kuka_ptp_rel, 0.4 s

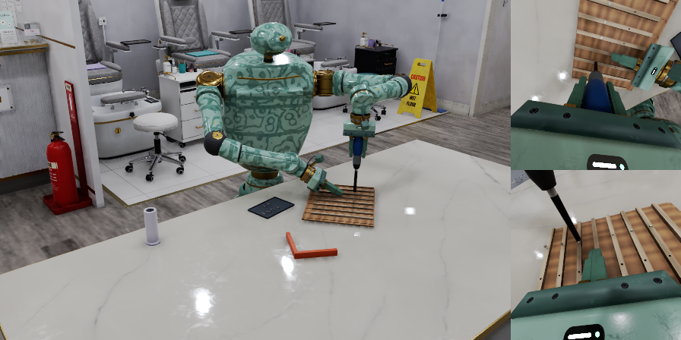R joints 74 3 -97 81 -155 23 29, 491 215 31, 29 83 -48, 94 -33 1, 0. L joints 110 59 -94 112 130 -110 70, 478 277 176, 1 0 -100, -33 -94 0, 34. Torso joints 237. Base. Camera 2152 -286 816, -92 10 -38, 11 99 0

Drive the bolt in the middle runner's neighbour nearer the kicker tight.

R: PTP_REL {A1 0.02, A2 0.01, A3 -0.03, A4 -0.04, A5 0.08, A6 -0.07, A7 0.00}
L: PTP_REL {A1 -0.34, A2 -0.04, A3 0.01, A4 -0.04, A5 -0.38, A6 0.25, A7 -0.12}
L: GRIP(0.0)
